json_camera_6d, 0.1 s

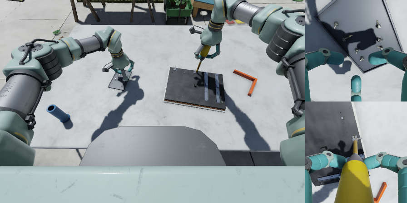R 262 -234 689, 0 52 86, 83 -47 28, 28, tips 0 -24 132, 18 11 132, -17 11 132. L -156 -156 769, 8 46 89, -96 -21 19, 43, tips 0 30 133, 26 -15 133, -26 -15 133. Base. Head 0 59. Camera 1370, 0 -52 -86
{"right": {"position": [0.262, -0.234, 0.689], "rotation": [-0.552, -0.712, 0.434, 0.834, -0.474, 0.284], "gripper": 0.028, "thumb": [0.000, -0.024, 0.132], "index": [0.018, 0.011, 0.132], "middle": [-0.017, 0.011, 0.132]}, "left": {"position": [-0.156, -0.156, 0.769], "rotation": [-0.278, 0.863, -0.422, -0.957, -0.214, 0.194], "gripper": 0.043, "thumb": [0.000, 0.030, 0.133], "index": [0.026, -0.015, 0.133], "middle": [-0.026, -0.015, 0.133]}, "base": [0.000, 0.000, 0.000], "head": [0.000, 1.021]}

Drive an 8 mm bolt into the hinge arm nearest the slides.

{"right": {"position": [0.260, -0.238, 0.682], "rotation": [-0.552, -0.712, 0.433, 0.834, -0.474, 0.284], "gripper": 0.013, "thumb": [0.001, -0.004, 0.118], "index": [-0.008, -0.007, 0.106], "middle": [0.005, -0.002, 0.114]}, "left": {"position": [-0.156, -0.156, 0.769], "rotation": [-0.278, 0.863, -0.422, -0.957, -0.214, 0.194], "gripper": 0.044, "thumb": [0.000, 0.030, 0.133], "index": [0.026, -0.015, 0.133], "middle": [-0.026, -0.015, 0.133]}, "base": [0.000, 0.000, 0.000], "head": [0.000, 1.021]}
